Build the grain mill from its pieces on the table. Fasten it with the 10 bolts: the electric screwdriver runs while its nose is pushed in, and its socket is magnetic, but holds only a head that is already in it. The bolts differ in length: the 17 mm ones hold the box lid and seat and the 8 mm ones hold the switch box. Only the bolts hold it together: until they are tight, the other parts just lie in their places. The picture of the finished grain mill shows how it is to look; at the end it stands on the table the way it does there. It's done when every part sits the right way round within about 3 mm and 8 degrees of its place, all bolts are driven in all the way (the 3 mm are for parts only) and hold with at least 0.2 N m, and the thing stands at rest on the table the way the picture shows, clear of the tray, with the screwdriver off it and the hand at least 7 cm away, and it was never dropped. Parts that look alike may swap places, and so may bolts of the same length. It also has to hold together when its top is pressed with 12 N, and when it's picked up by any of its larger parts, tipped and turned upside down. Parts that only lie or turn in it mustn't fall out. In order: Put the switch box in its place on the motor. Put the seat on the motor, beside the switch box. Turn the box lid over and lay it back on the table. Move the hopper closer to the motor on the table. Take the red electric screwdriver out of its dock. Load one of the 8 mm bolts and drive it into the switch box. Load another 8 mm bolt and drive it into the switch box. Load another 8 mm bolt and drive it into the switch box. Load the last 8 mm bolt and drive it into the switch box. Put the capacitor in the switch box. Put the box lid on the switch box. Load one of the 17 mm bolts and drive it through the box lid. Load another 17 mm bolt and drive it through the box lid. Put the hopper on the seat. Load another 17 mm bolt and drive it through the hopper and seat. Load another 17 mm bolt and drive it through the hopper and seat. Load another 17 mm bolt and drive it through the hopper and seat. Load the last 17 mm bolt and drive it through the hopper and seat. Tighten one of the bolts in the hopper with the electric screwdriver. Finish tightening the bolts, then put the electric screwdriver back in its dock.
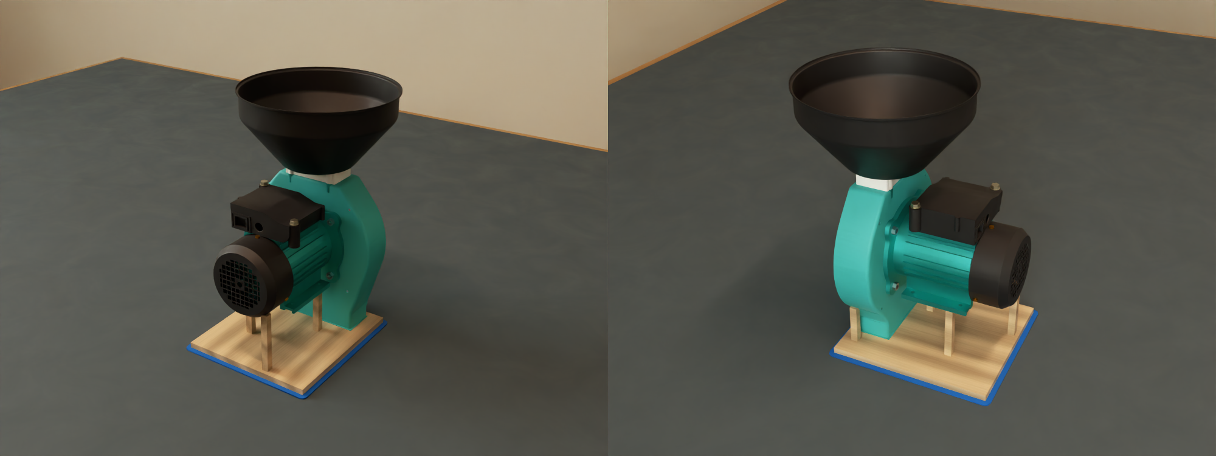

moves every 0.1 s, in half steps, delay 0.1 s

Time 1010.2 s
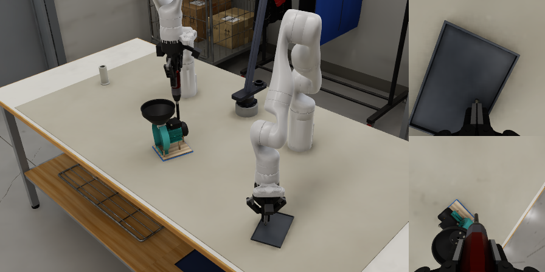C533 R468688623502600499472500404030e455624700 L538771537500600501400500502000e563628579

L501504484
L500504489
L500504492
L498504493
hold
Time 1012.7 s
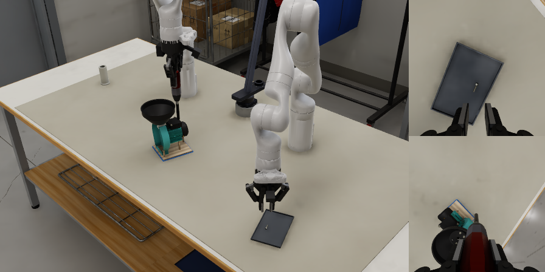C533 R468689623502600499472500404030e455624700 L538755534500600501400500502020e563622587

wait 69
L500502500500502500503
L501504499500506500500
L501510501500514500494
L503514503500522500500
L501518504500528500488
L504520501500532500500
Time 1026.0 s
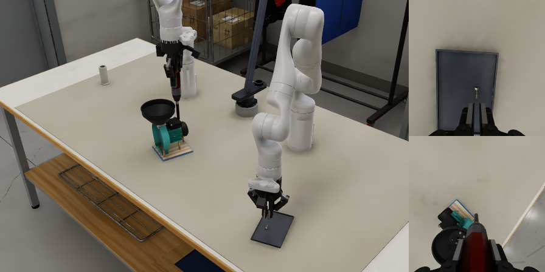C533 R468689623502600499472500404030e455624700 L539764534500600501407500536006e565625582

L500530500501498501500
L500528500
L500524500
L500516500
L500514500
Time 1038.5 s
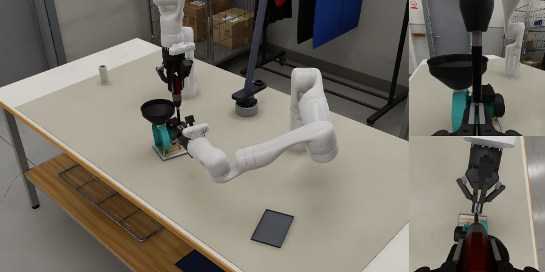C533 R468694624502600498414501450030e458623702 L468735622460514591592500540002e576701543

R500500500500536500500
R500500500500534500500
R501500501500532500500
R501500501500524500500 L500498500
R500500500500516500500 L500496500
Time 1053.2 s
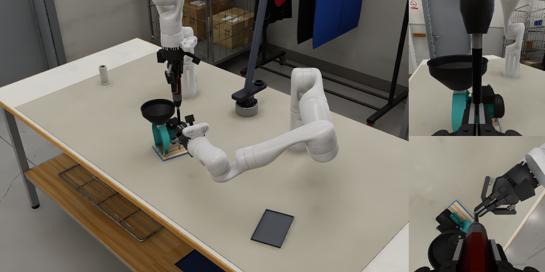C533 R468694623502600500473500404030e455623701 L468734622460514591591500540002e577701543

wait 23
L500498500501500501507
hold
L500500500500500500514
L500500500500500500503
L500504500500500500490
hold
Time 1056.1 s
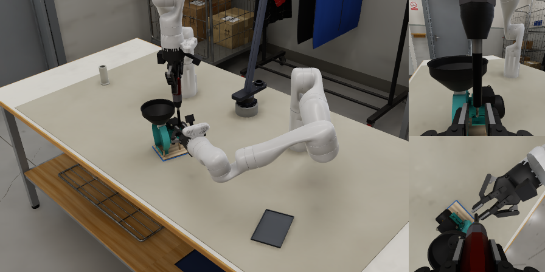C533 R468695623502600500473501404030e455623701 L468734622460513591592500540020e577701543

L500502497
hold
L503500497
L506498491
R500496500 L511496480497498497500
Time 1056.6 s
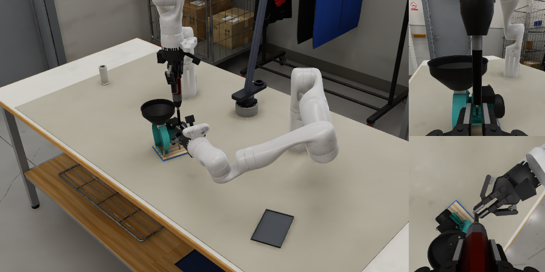C533 R468695623502600500473500404030e455623701 L469734621460513591592500540011e577702543

R499490501 L515492467491498494504
R497480503 L521486462484496490506
R493466510 L526478459476494485500
R486454517 L533472457466492475507
R479444527 L536466460456490468500
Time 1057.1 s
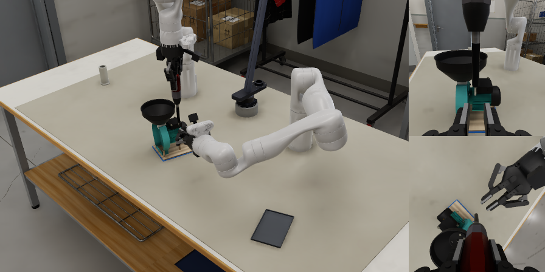C533 R467691624502600500473500404030e455623702 L473732613458525587590498543017e583689544

R474440536 L539462463447488465506
R469442543 L539462463446488464500
R462452547 L539462463444488463506
R460468553 L539462460444488463500
R458482554 L538460461443488461506
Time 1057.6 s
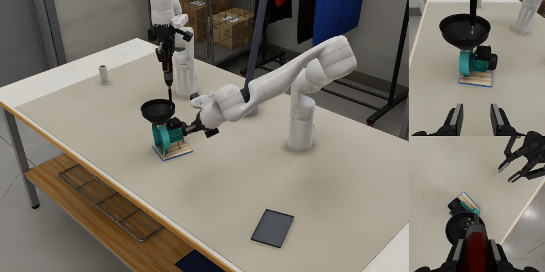C533 R460677634502600499473500404030e453617711 L483723603465571561583493555037e585640565

R460498553 L539462460443488461500
R464514549 L536462463446488464504
R468530541 L533464466451490467500
R475542531 L526466473459492471500
R482552521 L521474478467494476500
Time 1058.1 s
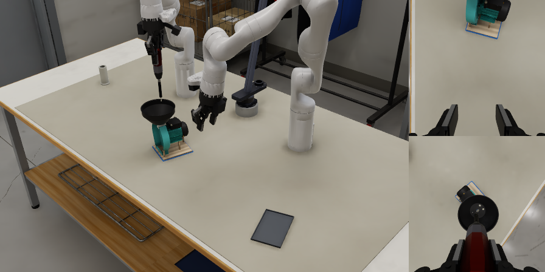C533 R450679647502600499473500404030e449610726 L493714593489598517574497567048e576612599

R489554514 L515484484476494482503
R494550506500502500500 L508494491
R497544503 L501498499494500497500
R500534500
R500524500
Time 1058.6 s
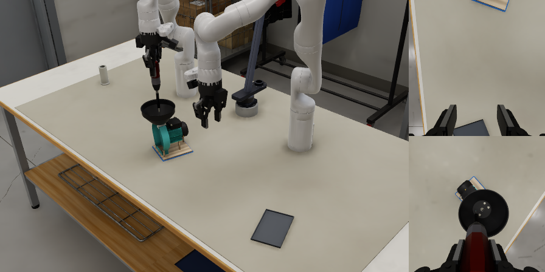C533 R448692650503600500472500404030e448608729 L497710589501600499571500570051e571609607

hold
R500502500
hold
hold
hold
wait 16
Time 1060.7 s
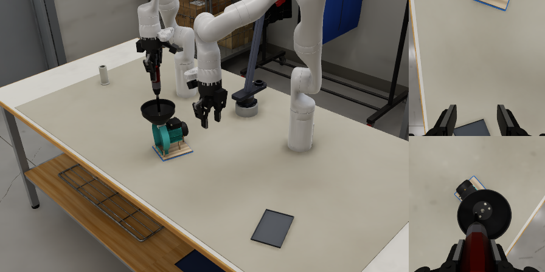C533 R448695650502600500472500404030e447609729 L496710589501600499572500570051e571608607

hold
hold
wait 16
R500500500
R500502500
R500506500
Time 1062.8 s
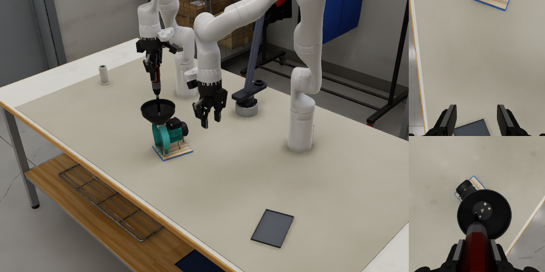C533 R448696650502600500472500404030e447609729 L496710589501600499572500570051e571608607

R500508500
R500510500
R500510500
R500508500
R500506500
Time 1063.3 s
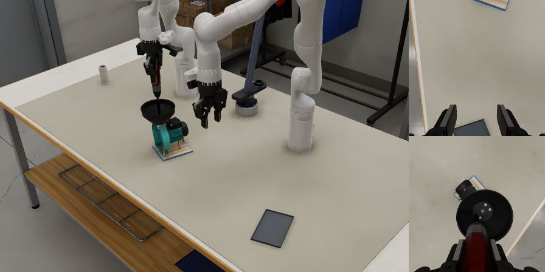C533 R448698650502600500472500404030e447609729 L496710589501600499572500570051e571608607

R500504500
hold
R500500500
hold
hold
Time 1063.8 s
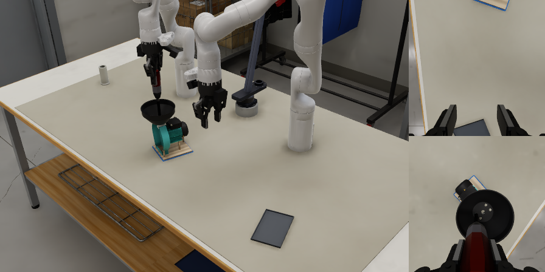C533 R448700650503600500472500404030e447609729 L496710589501600499572500570051e571608607

hold
hold
hold
hold
hold
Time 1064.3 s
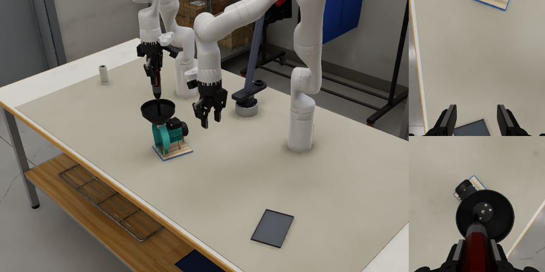C533 R448700650502600500472500404030e447609729 L496710589501600499572500570051e571608607

R500500500
hold
R500504500
R500506500
R500510500
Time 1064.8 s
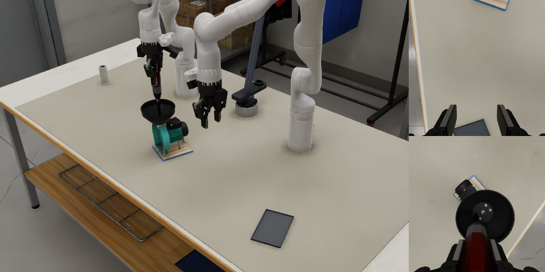C533 R448700650503600500472500404030e447609729 L496710589501600499572500570051e571608607

R500510500
R500510500
R500514500
R500514500
R499514501
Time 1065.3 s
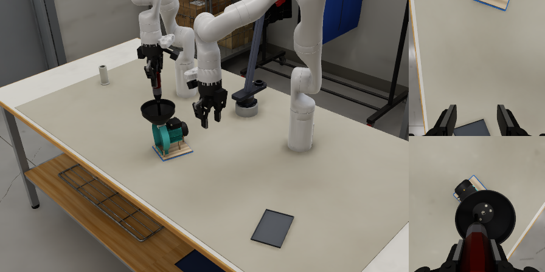C533 R448702650502600500472500404030e447609729 L496710589501600499572500570051e571608607

hold
R500512500
R500512500
hold
hold
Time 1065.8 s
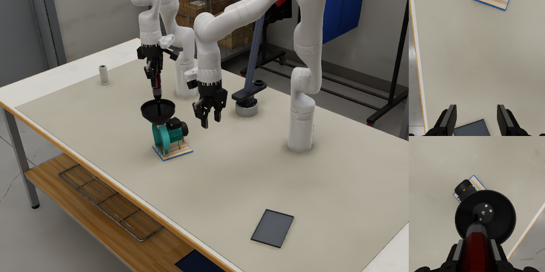C533 R448702650503600499472500404030e447609729 L496710589501600499572500570051e571608607

hold
hold
hold
hold
hold
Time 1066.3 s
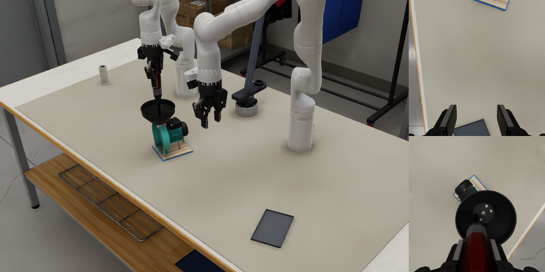C533 R448702650502600500472500404030e447609729 L496710589501600499572500570051e571608607

hold
hold
hold
hold
hold
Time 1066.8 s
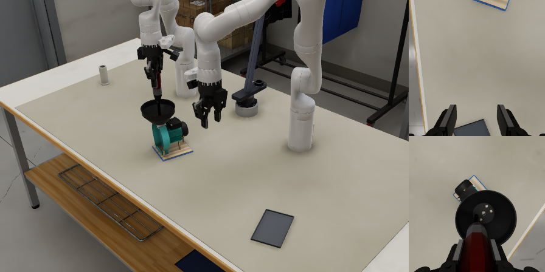C533 R448702650503600500472500404030e447609728 L496710589501600499572500570051e571608607

hold
hold
hold
hold
hold
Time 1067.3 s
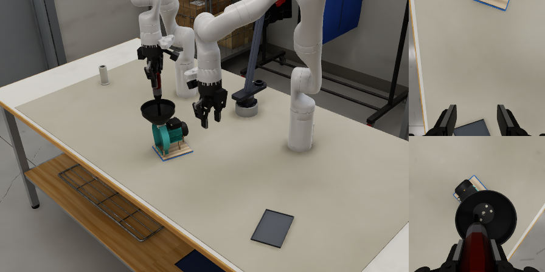C533 R448702650503600500472501404030e447609728 L496710589501600499572500570051e571608607

hold
hold
hold
hold
hold
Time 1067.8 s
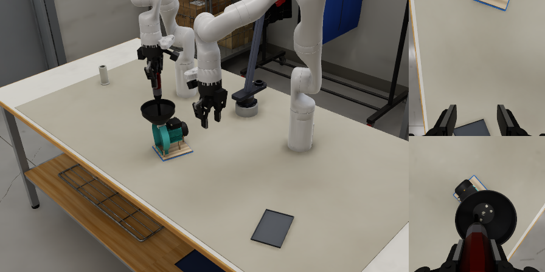C533 R448702650503600500472501404030e447609728 L496710589501600499572500570051e571608607

hold
hold
hold
hold
hold
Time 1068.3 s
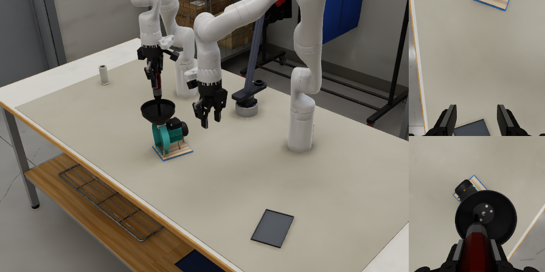C533 R448703650503600500472501404030e447609728 L496710589501600499572500570051e571608607

hold
hold
hold
hold
hold
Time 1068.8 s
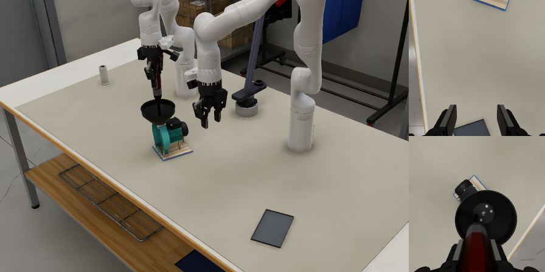C533 R448703650503600500472501404030e447609728 L496710589501600499572500570051e571608607

hold
hold
hold
R500508500
hold
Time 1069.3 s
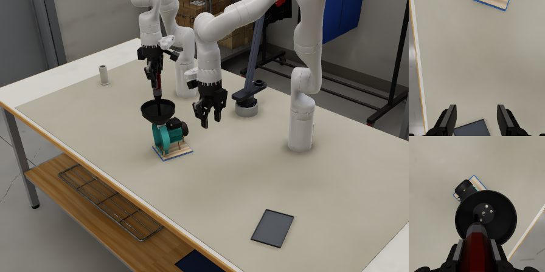C533 R448703650503600500472501404030e447609728 L496710589501600499572500570051e571608607

hold
hold
R497508500
hold
hold
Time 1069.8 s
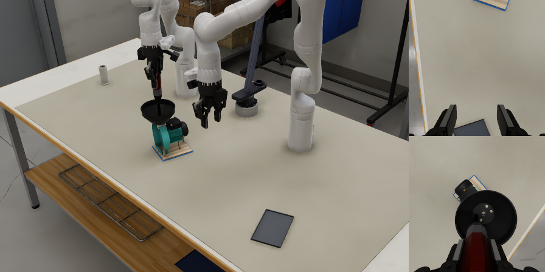C533 R448703650503600500472501404030e447609728 L496710589501600499572500570051e571608607

R500508500
hold
R500508500
hold
hold
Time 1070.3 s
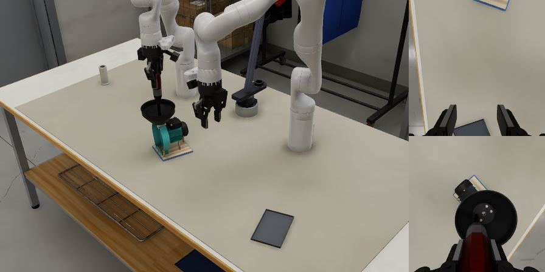C533 R448703650503600500472501404030e447609728 L496710589501600499572500570051e571608607

hold
R500508500
hold
hold
R499510501
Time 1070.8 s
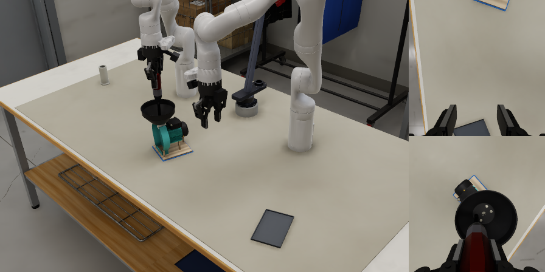C533 R448703650503600500472501404030e447609728 L496710589501600499572500570051e571608607

hold
hold
R499508499
hold
hold
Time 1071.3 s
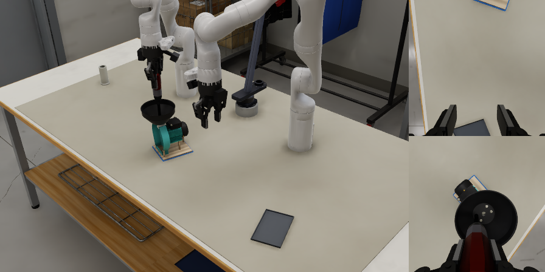C533 R448703650503600500472501404030e447609728 L496710589501600499572500570051e571608607

hold
hold
hold
R499508501
hold
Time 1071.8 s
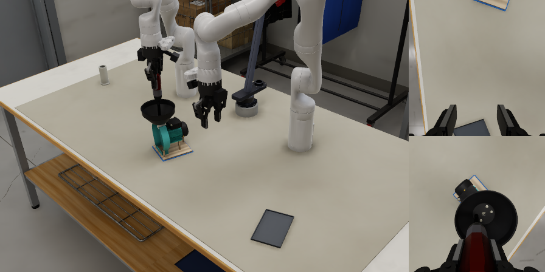C533 R448704650503600500473501404030e447609728 L496710589501600499572500570051e571608607

hold
hold
hold
hold
R500510500
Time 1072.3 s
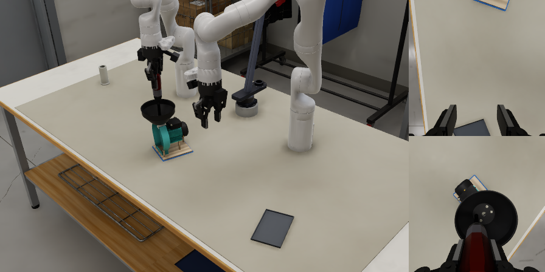C533 R448704650503600500474500404030e447609728 L496710589501600499572500570051e571608607

hold
hold
hold
hold
hold
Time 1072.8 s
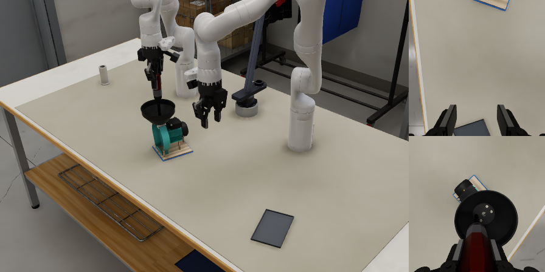C533 R448704650502600500472500404030e447609728 L496710589501600499572500570051e571608607

hold
hold
Re487504499
hold
R497508500
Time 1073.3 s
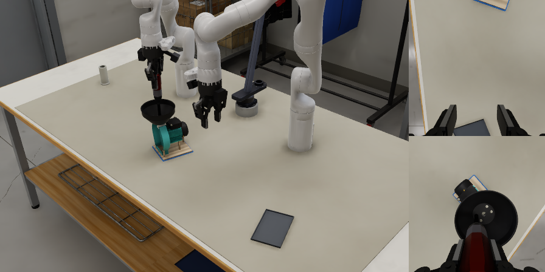C533 R448704650502600500472500404030e446609728 L496710589501600499572500570051e571608607

hold
hold
hold
hold
hold
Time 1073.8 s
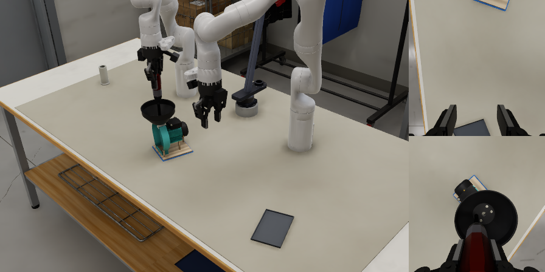C533 R448704650503600500472501404030e445610728 L496710589501600499572500570051e571608607

hold
hold
hold
hold
hold
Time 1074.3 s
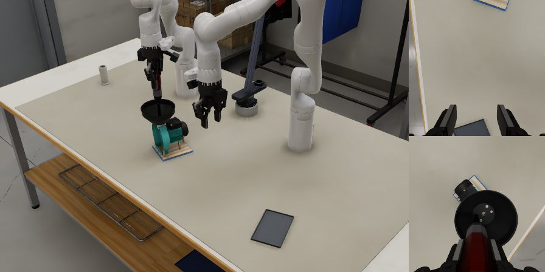C533 R448704650503600500472501404030e445610728 L496710589501600499572500570051e571608607

hold
hold
hold
hold
hold
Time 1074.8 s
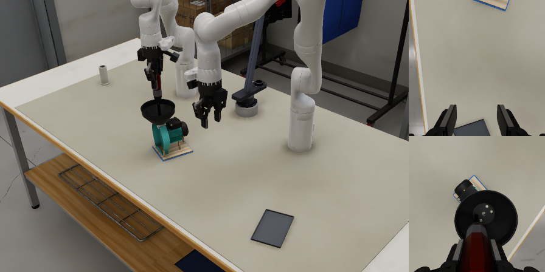C533 R448704650503600500472501404030e445610728 L496710589501600499572500570051e571608607

hold
hold
hold
hold
hold
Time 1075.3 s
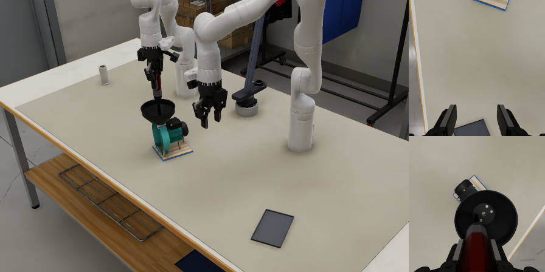C533 R448704650503600500472501404030e445610728 L496710589501600499572500570051e571608607

hold
hold
hold
hold
hold
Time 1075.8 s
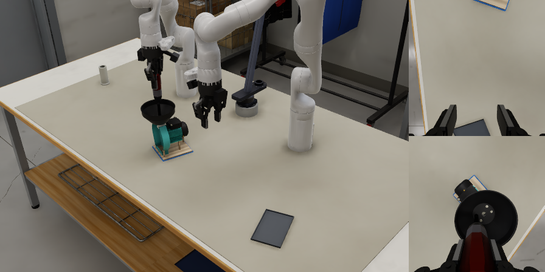C533 R448704650503600500472501404030e445610728 L496710589501600499572500570051e571608607

hold
hold
hold
hold
hold
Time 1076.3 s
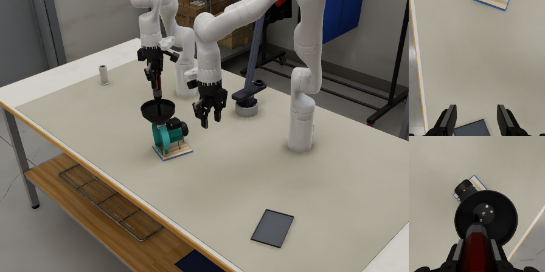C533 R448704650503600500472501404030e445610728 L496710589501600499572500570051e571608607

hold
hold
hold
hold
hold
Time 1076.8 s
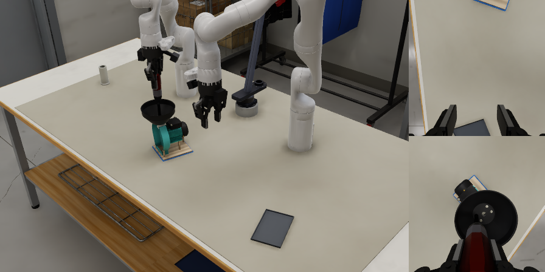C533 R448704650503600500472501404030e445610728 L496710589501600499572500570051e571608607

hold
hold
hold
hold
hold
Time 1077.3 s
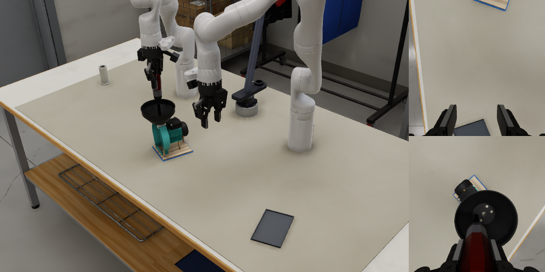C533 R448704650503600500472501404030e445610728 L496710589501600499572500570051e571608607

hold
hold
hold
R500506500
R500504500
